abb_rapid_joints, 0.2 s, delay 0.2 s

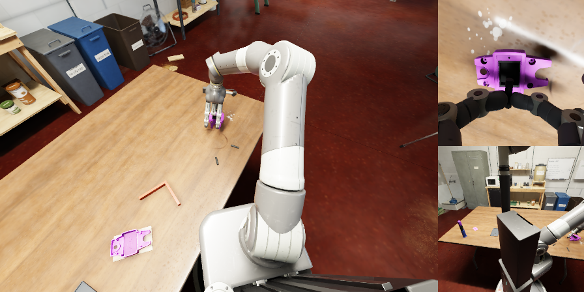R joints 20 50 34 81 -46 62 -158, 724 25 75, 8 4 -100, -94 33 -6, 3, tips 0 -17 158, 30 105 171, 0 9 159, -30 105 171. Torso joints 680. Base. Camera 11 143 778, 56 -11 -82, -19 -98 0
MoveAbsJ [20.5,50.1,34.2,81.2,-46.3,62.1,-157.5], vmax, fine, tool0;
g_MoveTo 2.7;
Set_thumb [0.0,-16.8,157.9];
Set_index [30.3,105.2,171.0];
Set_middle [0.0,9.2,159.4];
Set_ring [-30.3,105.4,171.3];
Set_torso [680.4];
Set_base [0.0,0.0,0.0];

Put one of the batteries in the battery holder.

MoveAbsJ [20.6,53.9,33.7,79.1,-47.1,59.4,-159.7], vmax, fine, tool0;
g_MoveTo 0.3;
Set_thumb [0.0,-13.7,157.2];
Set_index [30.3,105.9,170.4];
Set_middle [0.0,5.3,157.4];
Set_ring [-30.3,105.9,171.0];
